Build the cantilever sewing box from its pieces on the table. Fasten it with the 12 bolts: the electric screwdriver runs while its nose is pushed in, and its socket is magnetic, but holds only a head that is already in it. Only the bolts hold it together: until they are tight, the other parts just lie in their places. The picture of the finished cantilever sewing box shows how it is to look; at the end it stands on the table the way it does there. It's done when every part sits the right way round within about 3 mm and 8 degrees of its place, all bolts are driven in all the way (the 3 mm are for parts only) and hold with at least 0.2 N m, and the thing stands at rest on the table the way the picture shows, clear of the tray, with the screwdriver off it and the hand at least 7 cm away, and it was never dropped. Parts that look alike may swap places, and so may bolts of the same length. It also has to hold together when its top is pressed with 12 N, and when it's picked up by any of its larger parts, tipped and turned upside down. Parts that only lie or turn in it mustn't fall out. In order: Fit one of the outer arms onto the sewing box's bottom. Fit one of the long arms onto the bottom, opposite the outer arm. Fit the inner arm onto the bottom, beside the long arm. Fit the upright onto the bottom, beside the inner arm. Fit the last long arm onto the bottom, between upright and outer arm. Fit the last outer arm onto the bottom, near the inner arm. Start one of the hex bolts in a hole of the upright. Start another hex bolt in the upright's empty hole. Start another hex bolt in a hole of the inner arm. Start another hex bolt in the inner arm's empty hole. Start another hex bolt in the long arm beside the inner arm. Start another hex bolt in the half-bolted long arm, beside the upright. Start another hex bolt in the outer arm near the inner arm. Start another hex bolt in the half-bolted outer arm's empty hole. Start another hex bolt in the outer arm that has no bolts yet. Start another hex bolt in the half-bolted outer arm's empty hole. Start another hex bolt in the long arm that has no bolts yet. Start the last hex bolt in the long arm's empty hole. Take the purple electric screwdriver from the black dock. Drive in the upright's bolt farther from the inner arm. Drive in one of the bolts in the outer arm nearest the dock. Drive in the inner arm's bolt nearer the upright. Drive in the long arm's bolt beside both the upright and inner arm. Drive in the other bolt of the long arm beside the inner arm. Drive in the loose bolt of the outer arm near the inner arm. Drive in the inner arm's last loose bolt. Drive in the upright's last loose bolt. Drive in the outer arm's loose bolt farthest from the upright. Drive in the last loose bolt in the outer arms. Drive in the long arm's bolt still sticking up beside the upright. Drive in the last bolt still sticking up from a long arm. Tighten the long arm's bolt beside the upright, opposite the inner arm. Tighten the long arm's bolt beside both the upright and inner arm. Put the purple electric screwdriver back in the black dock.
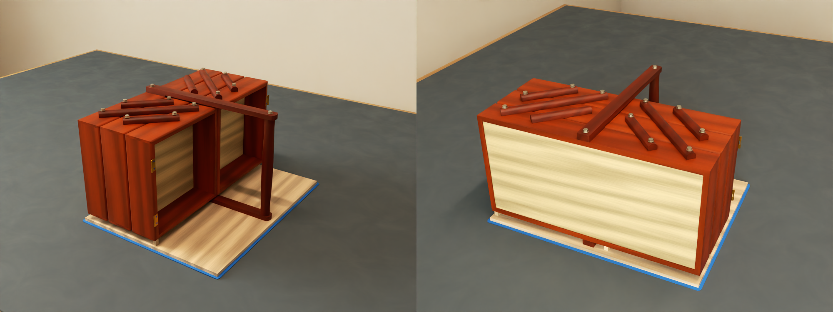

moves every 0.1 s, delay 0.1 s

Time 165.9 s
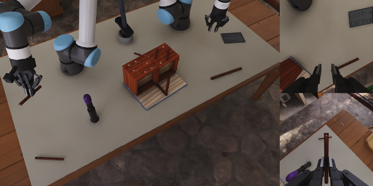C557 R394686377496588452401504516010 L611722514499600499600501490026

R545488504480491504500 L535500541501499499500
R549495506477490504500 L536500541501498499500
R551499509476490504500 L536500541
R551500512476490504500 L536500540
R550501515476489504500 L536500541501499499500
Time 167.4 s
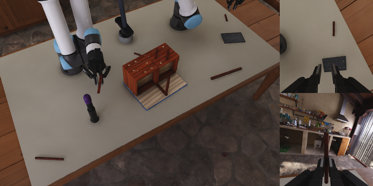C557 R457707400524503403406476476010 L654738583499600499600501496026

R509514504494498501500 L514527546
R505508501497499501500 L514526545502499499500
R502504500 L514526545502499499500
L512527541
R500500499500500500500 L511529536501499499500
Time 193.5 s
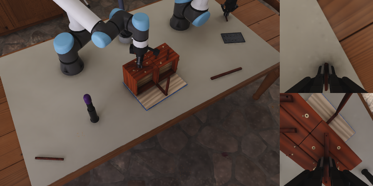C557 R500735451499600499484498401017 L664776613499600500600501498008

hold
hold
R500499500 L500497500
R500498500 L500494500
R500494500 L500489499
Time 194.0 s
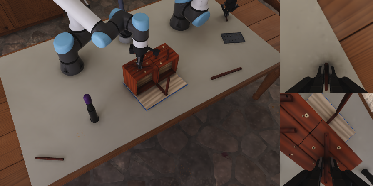C557 R500734451499600498484498401017 L664774613499600500600501498008

R500489500 L501483497500501499500
R503481500500500499500 L503478491499503498500
R506474501500501496507 L504476482497505496500
R512469502499503492500 L507476472495508494500
R519465502499504488500 L510479463494511492500
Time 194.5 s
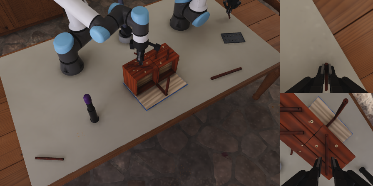C557 R503723451506600497482498402024 L666763605505600496599494491008

R527464503498505483500 L511482457493512491500
R532464503498506478500 L511484453492513490500
R536465504498507476500 L511484451491514489500
R538465503497508475500 L511484449491515488500
R536469503497507477500 L510484449491515488500
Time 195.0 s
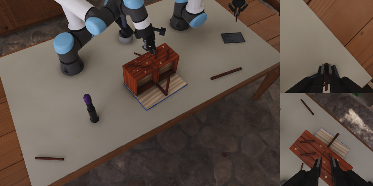C557 R520704453541590490470503405024 L672754580521596480591474469008

R531477502498506480500 L508485449491515489500
R525487501499504484500 L504485451491514489500
R520494500499503488500 L499484451491514489500
R514499499499502493500 L494484450491514489500
R508503498 L489485450491514489500
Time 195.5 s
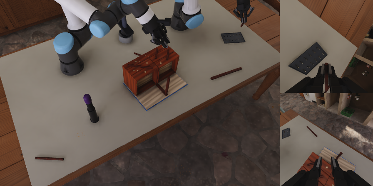C557 R533697453561577483464508407024 L672745550531585458571449451008

R503503499 L487485451491513490500
L485484450492513490500
L485484450492514490500
L485485450491514490500
L484486451491514490500
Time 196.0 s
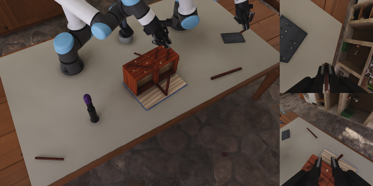C557 R534697453562577483465509407024 L665737526533573441550433445008

L483486452491513490500
L479485454492513490500
L474485456492513490500
L469486458492513490500
L465487461492513490500
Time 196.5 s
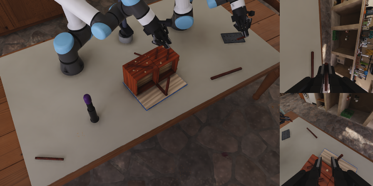C557 R534697453562577483464509407024 L653729502530559425523419446008

L463488464492513491500
L462487464492513491500
L462487465492513491500
L461486464492513491500
L461487464492513491500
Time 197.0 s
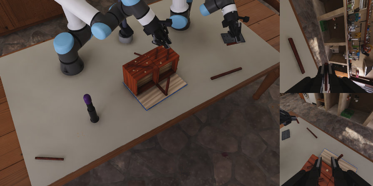C557 R534697453562577483464509407024 L632722482520544412497411455008

L462488465492513491500
L461488468492513491500
L458487471492513491500
L456488476492512492500
L454488480493512492500
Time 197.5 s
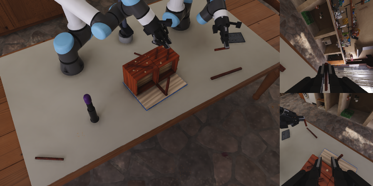C557 R534697453562577483464508407024 L608715465505529404471409471008

L452488483493512491500
L449488485493513491500
L449489487493512492500
L449488488493512492500
L449488488493512492500
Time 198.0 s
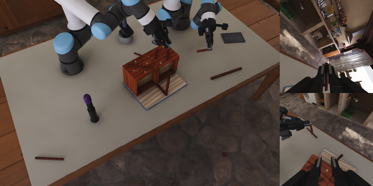C557 R534697453562577483464509407024 L584708458489519402454412488008

L449488488493512492500
L450488488493512492500
L451488488494512491500
L456489490494510492500
L463491491495508494500
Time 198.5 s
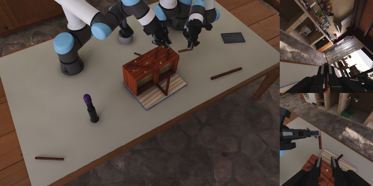C557 R534697453562577483464508407024 L558702451472511405440420508008

L473494493496507496500
L484496496498505498500
L492499498499502499500
hold
L500500500
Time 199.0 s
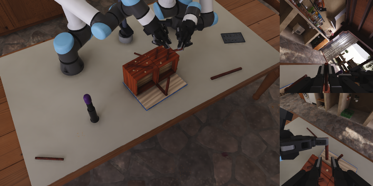C557 R534697453562577484465509407024 L549700449466509406438423515008

hold
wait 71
R501500500
R502502499
R503504499
R505507498
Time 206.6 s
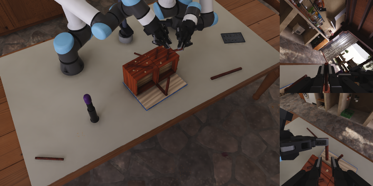C557 R534698453562577484465509407024 L549700449466509406438423515008

R507509497500500499500
R508510497
R508510497
R508509497
R506508498
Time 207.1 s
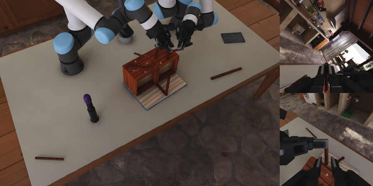C557 R538703451562576484465509407024 L549700449466509406438423515008

R504505499
R503503499
R502502500
hold
hold
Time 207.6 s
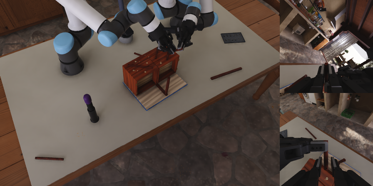C557 R540705451562576484465509407024 L549700449466509406438423515008

R500500500501500500486
hold
hold
R500500500500500500497
hold
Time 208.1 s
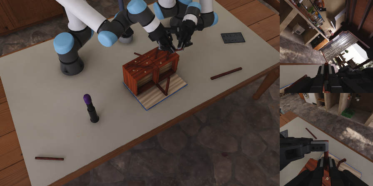C557 R540705451563576484465510407011 L549700449466509406438423515008

hold
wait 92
L500500500500500500512
hold
hold
hold
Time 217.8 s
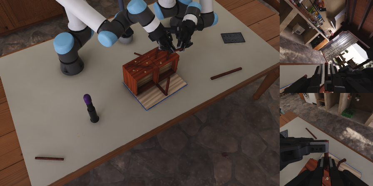C557 R540705451563576484465510407011 L549700449466509406438423515020

L500500501
R499499500 L501500504
R497498500500500500495 L503499507
R494498501500500501500 L506499513
R489500503500499504500 L509500519501499500511
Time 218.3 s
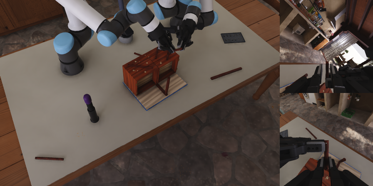C557 R539705451562577484465510407010 L551700453466509406438423515020

R481505504501497508500 L514503521504497501500
R472511505502496513500 L520507520507495503500
R464518506502495517500 L527513516512492505500
R459523507502494521500 L531520511516488506500
R455525509503493524500 L536526506520485507500
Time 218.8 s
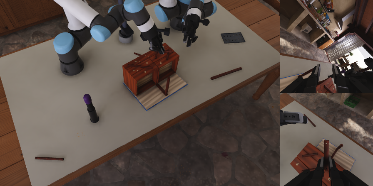C557 R520713455539592492472504404010 L565707462479525406444418491031

R453527510503492525500 L540530504522483508500
R456527509503492524500 L541531504524482508500
R462526508503494521500 L540530504524482508500
R469524506502495517500 L540530504524482507500
R478522504501496512500 L541530504524481508500
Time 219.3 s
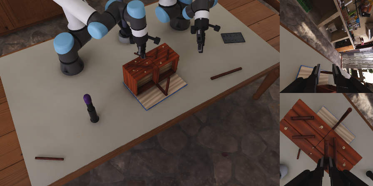C557 R500727459505600499483500401010 L586723464499560420467425443031

R488518502501498508500 L541530504525481508500
R495513502 L540530504524482508500
R499508501 L540530505524482508500
R500504500 L540529505524482507500
R500502499 L540528504524482507500
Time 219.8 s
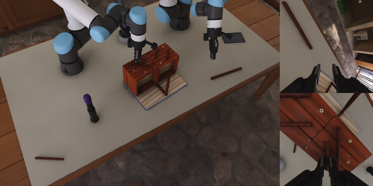C557 R497732460500600500484500401010 L606738467508587451498451413031

L539528504523482508500
L540529504523482508500
L537529504522483507500
L531528503519486506500
L524526502515489505500
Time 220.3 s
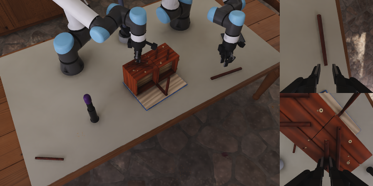C557 R497732459500600500484500401010 L626755469502600492532492406031

L517523502511492503500
L511518501506495502500
L505512500
L501507500501500500500
hold
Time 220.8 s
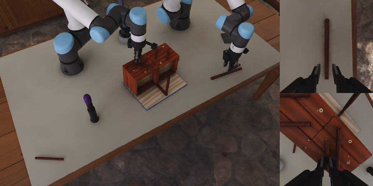C557 R497732459500600500484500401010 L630762469500600501538501407031

hold
L500500500
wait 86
L500501500
R500501500 L500503499
R500502500 L500507499
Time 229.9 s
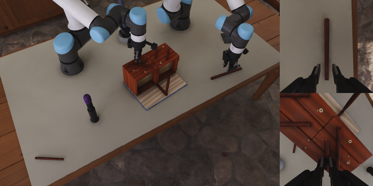C557 R497732459500600500484500401010 L630763469500600501538501407031

R500503500 L499512499
R501504500 L499516499
R501504500 L499519499
R500503500 L499520500
R500502500 L499517500
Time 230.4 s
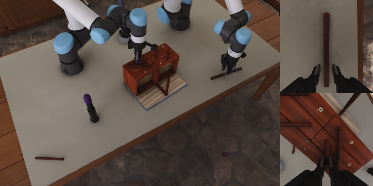C557 R498734459500600500484500401010 L630771469500600501538501407031

R500502500 L500514500
R500502500 L500508500
R500502500 L500505500
R500502500 L500503500
hold
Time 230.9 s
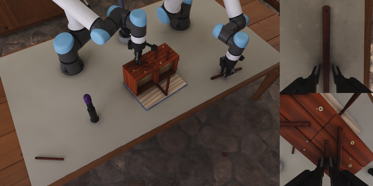C557 R498735459500600500484500401010 L630776469500600501538501407031

hold
L500500500500500499486
hold
hold
L500500500
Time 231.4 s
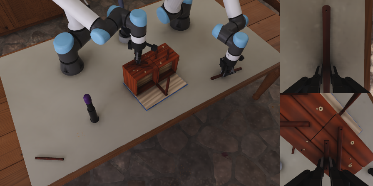C557 R498735459500600500484500401010 L630776469501600501538501407017

L500500500500500500483
hold
hold
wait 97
R499502500500500500514
R499502500500500500507
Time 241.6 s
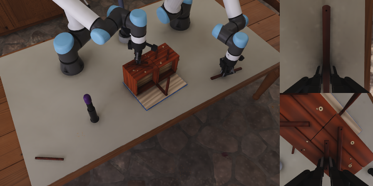C557 R498735459500600500484500401010 L630776469501600501538501407015

hold
hold
R500502500500500500497
hold
L500499500
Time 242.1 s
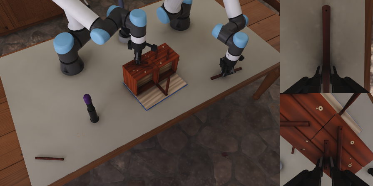C557 R497735459500600500484500401015 L630776469501600501538501407015

R500500501 L500496500
R500498501 L500491500
R500491500 L498484500
R500484498500501500505 L495477499500501501500
R499480493500504500500 L489469498500504500500
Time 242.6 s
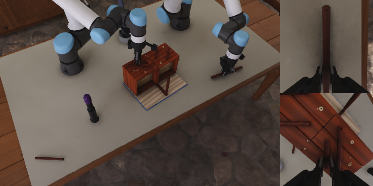C557 R497732459500600500484500401015 L629771469501600501538500407016

R498479485500508500511 L482464498500506500500
R496481474500514500500 L474462497500509500500
R495485464500519500500 L468462496501511501500
R493492457501523500500 L464463496501512501500
R492497451500527500500 L462463496500513501500
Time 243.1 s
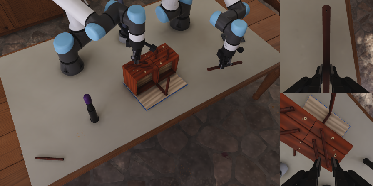C557 R496723446501600500461500408026 L616751467501600501523500403016

R491500448500529501500 L461463495500514500500
R490500449500529501500 L461464495501514500500
R488501449500528500500 L461467496501514501500
R486501449499528500500 L459470495500514501500
R483503451499527500500 L456478495500515501500
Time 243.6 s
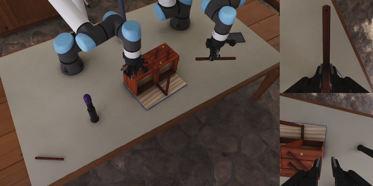C557 R489723419500600501419501441026 L595732465501600500498500400016

R479505452499527500500 L452484495501517501500
R476507455500526500500 L450492495501517501500
R474510456500526500500 L448497494500517501500
R471513457499526500500 L446500494500518501500
R469515460499525501500 L447500494500519500500
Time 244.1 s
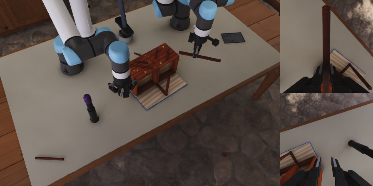C557 R475727392500600500400500493026 L566726462501600501463501407016

R468515462500524501500 L447500495500519500500
R466514462500524500500 L447500495499518501500
R463514464499524500500 L447500495499518501500
R462514466499524500500 L448501495500518501500
R461515466500524500500 L449502494500518501500
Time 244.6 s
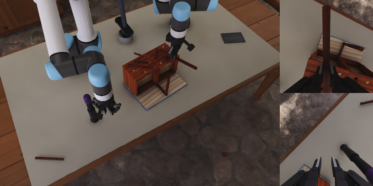C557 R458734374500600500406500533026 L540726459502600500436501423016

R461514467500523501500 L454504495500516501500
R460514468500524501500 L464507496500512501500
R459514469499524500500 L474509497500509501500
R458514472499523500500 L486511498500505501500
R457513475499523501500 L494510499
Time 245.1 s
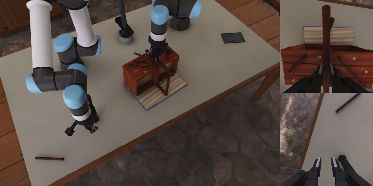C557 R436742356501600501430500571026 L520730457501600501420501441016

R455513477500523501500 L498509500
R454512480500522500500 L500505500499500500500
R452513482500522500500 L500502500
R453513483499522501500
R452514483500522501500
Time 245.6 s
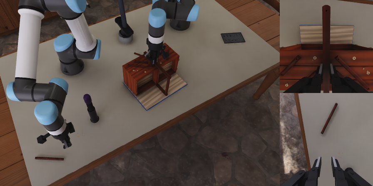C557 R411749345500600501466499594026 L519733457501600500419500441016

R454514483500521500500
R460516485500519500500
R467517488499515501500
R476517492499511501500
R485515495500507500500
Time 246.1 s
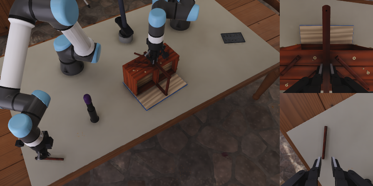C557 R390758337500600501500499600026 L519733457501600500419500441016

R493511497500503500500
R499508499
R501503500499500501500
hold
R500500500
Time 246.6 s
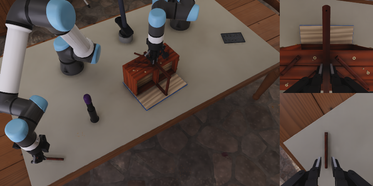C557 R387762336500600500505500600026 L519733457501600500419501441016

hold
hold
hold
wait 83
R500503500 L500501500500501500500
R500507500 L501502500
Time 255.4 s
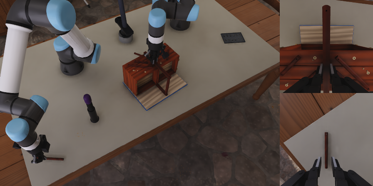C557 R387763336500600500505500600026 L519733457501600500419501442016

R500513500 L501503500
R500517500 L500503499
R500520500 L500503500
R500518499 L500502500
R500516500 L500502500
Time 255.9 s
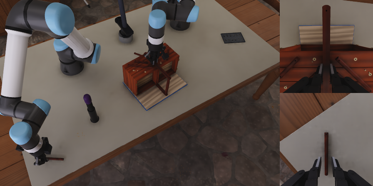C557 R387771336500600500505500600026 L519734457501600500419500442016

R500513500
R500508500
R500505500 L500502500
R500503500
hold
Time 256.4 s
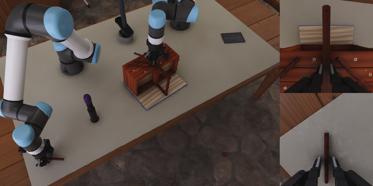C557 R387776336500600500505500600026 L519734457501600500419501442016

hold
R500500500500500500485
hold
hold
hold
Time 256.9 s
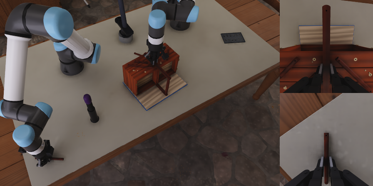C557 R387776336500600500505500600011 L519734457501600500419501442016

R500500500500500500489
hold
hold
hold
hold
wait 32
